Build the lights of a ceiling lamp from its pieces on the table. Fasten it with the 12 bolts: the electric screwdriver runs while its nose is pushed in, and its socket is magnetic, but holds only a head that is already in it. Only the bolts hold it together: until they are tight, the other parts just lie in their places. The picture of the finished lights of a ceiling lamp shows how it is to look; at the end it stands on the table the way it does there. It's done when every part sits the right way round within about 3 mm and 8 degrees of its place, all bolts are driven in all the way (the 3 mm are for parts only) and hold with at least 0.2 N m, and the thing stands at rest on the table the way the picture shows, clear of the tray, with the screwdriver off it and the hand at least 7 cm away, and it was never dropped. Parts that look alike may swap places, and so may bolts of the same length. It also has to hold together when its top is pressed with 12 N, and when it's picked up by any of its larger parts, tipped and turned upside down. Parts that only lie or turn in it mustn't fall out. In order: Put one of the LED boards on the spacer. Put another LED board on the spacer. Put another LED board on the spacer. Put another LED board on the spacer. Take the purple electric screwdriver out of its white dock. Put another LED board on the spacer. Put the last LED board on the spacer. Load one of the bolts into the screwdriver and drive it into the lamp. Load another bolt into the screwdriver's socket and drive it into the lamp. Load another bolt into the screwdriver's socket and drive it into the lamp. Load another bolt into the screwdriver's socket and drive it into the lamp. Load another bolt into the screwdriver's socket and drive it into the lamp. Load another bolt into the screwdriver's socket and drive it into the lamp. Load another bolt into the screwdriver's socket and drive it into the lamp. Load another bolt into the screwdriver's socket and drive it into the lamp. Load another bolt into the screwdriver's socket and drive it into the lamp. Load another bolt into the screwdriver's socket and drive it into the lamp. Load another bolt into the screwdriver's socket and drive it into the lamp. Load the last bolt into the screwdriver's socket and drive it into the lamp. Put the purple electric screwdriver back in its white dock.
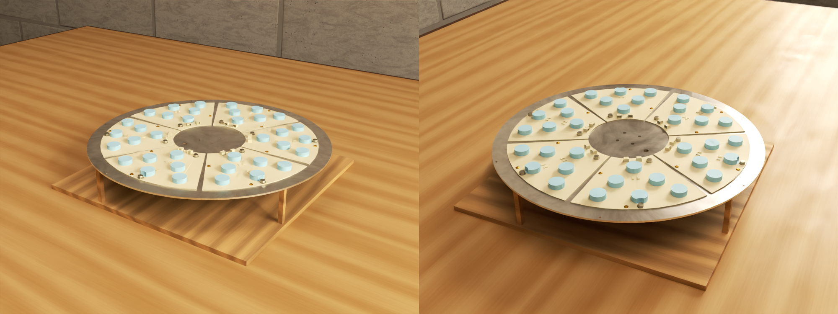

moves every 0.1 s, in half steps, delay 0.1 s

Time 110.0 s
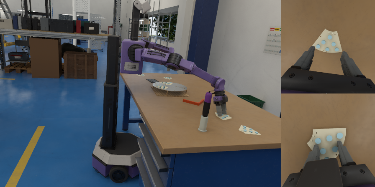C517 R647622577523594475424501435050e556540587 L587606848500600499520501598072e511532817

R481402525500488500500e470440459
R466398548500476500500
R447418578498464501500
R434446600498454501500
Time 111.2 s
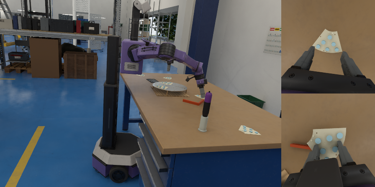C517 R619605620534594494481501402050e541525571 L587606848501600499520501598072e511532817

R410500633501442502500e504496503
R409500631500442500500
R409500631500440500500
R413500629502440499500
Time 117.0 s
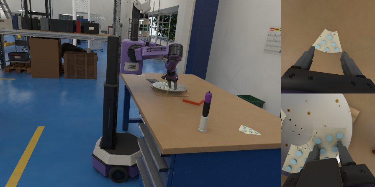C517 R577612682524594525570501429050e557527591 L587606848501600499520501598072e511533817

R500502500500502500509 L500520500
R500494500 L498546501
R502482499 L500574500
R502466490500502500500 L498586501
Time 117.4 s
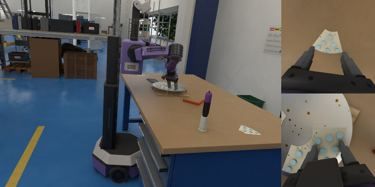C517 R577612682524594525570501428059e557527592 L587608848501600499520501598072e512533817

R504450471498508501500 L501580502
R508446440496518504500e464470451 L501556502
R512454404493530508500 L500532500
R516466376491538513500
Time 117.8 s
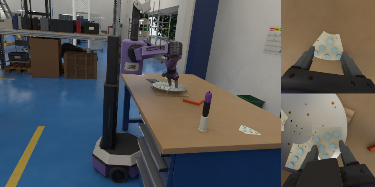C517 R577606679524594523567501426059e554523588 L587621849500600499520501598072e516535816

R517476360489544514500e428492415
R519478354490546516500
R516478353490548516500
R515478352491548518500
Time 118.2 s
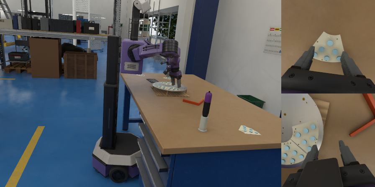C517 R581601657521597513548501412059e541521573 L587622848500600499520501598072e516535815

R517478351493550517500e414514431
R516480349494550519500
R517480351494548519500
R515482352496548520500
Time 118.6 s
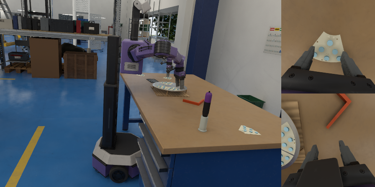C517 R583598638516598506528502404059e531522565 L587622848501600499520501598072e516535816

R514480354496548520500
R514480359497546517500e441530467
R513482366497544517500 Le500500500
R511486385498538514500
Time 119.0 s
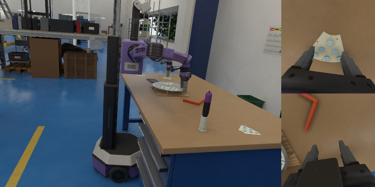C517 R586595616508600502504502400059e521526558 L587622848501600499520501598072e516535816

R510492408499530512500
R507494438499520507500
hold
R501498484
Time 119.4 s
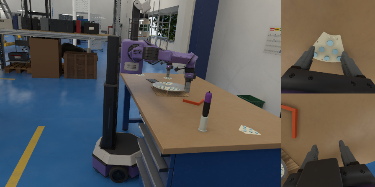C517 R588593601502600501486502401059e515530556 L587622848501600499520501598072e516535816

hold
hold
hold
R500500500
hold
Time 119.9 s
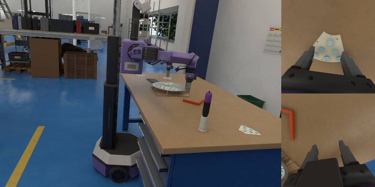C517 R588593599501600501484501401059e515530556 L587622848501600499520501598072e516535816

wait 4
L498504501
L498510501
L499518503
L498526501
L500528500
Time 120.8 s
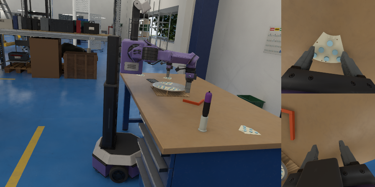C517 R588593599501600501484501401059e515530556 L587624849500600499520501598072e517536815

L500522500
L500516500
hold
hold
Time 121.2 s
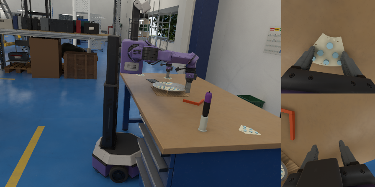C517 R588593599501600501484501401059e515530556 L587627849500600499520501598072e518537815

hold
L500500500
L500500500500500500475
hold
hold
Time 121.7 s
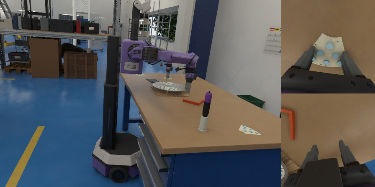C517 R588593599501600501484501401059e515530556 L587627849501600499520501598057e518537815

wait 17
L500492500
L500480500
L501454497
L502422495
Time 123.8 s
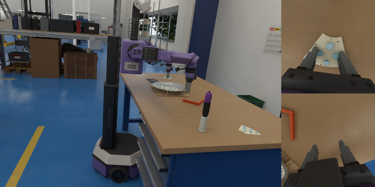C517 R588593599501600501484501401059e515530556 L587626849500600499520501598057e517536815

L502398477500496500500
L501390448501490502500
L503408411501482502500
L503436382501476502500e457498513
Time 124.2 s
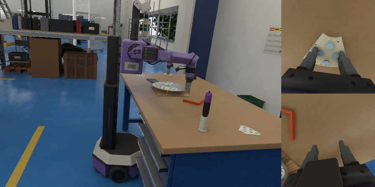C517 R588593599501600501484501401059e515530556 L587614846501600499519500598057e513533817

L504466361498472501500
L502484349498470501500
L504492343498470501500
L503498342498470501500
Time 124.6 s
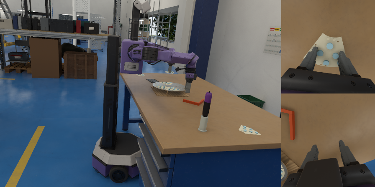C517 R588593599501600501484501401059e515530556 L588606828501600500506500600057e507533818

L504500339498470501500
L502502340498468501500
L502500340498468501500
L501500341497468499500e550466479
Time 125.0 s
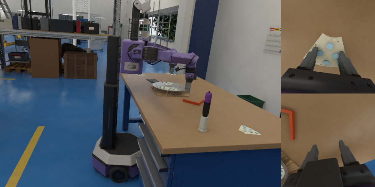C517 R588593599501600501484501401059e515530556 L589606801500600500488500599057e510529817

L502498338497470499500
L499498337497470499500
L498500335497470499500e575456453
L498500335498468501500
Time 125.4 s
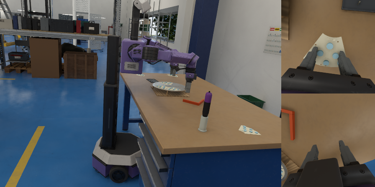C517 R588593599501600501484501401059e515530556 L589605781501600500474500597057e517524814

L501500336498468501500e586456435
L501500336498468501500
L501500336497468499500
L501502336497468499500e587462405
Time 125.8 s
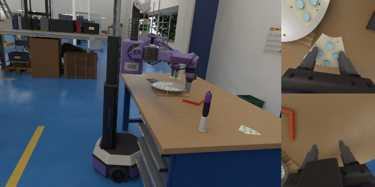C517 R588593599501600501484501401059e515530556 L590605757500600500459500591057e530517805

L502502340497470499500
L500506343498470501500e577478394
L500518366498474501500
L501536399497480499500
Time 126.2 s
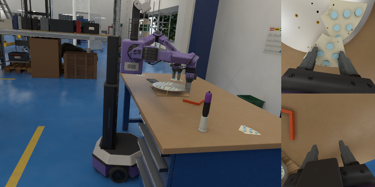C517 R588593599501600501484501401059e515530556 L590605733501600500445500584057e542511790

L502546436497488499500
L502542468
L502530486
hold
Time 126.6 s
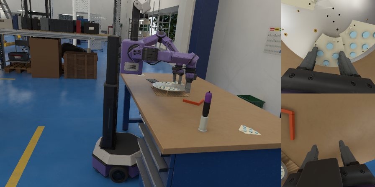C517 R588593599501600501484501401059e515530556 L591611720501600500438501579057e549511780

hold
hold
hold
hold
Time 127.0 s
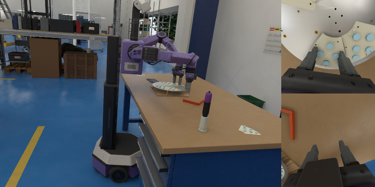C517 R588593599501600501484501401059e515530556 L591613720501600499438501578057e550512779

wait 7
L500502500
L500506500
L500508500
L501508502
L501506502
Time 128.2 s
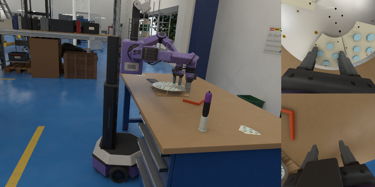C517 R588593599501600501484501401059e515531556 L591614720501600499438501578057e550513779

L500506500
hold
hold
L500502500
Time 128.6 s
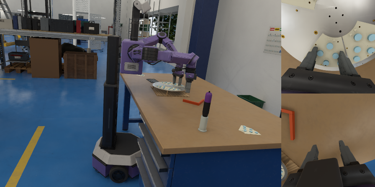C517 R588593599501600501484501401059e515531556 L591614720501600499438501578057e551513779

hold
hold
hold
hold
L500500500500500500500
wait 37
R500498496500500500513 L500500500500500500515
R502494486500504500500 L500500500500500500509
R503484465499508498500 L500496500
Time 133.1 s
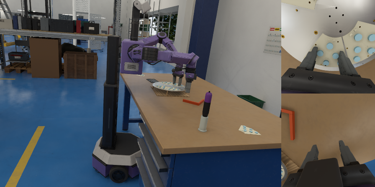C517 R588593599501600501484501401069e515531556 L591614720501600499438502578067e551513778

R506468436499516494500 L498484501e496498509
R507452407497524490500 L502470508500502500500
R508440382496530488500 L506452526500506500500
R507432367496534487500 L513446554500512500500
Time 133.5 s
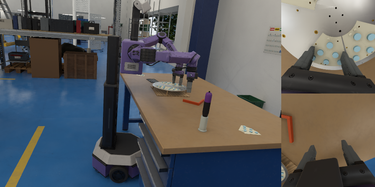C517 R589590591503600500478501402072e511532554 L591613720501600499438501578065e550513779

R508428360494536487500 L523452587500520500500e456498564
R509426357494536487500 L527464616501526502500
R511426356494538487500 L525472635501530502500e442522585
R511426356491538487500 L514474643501532502500
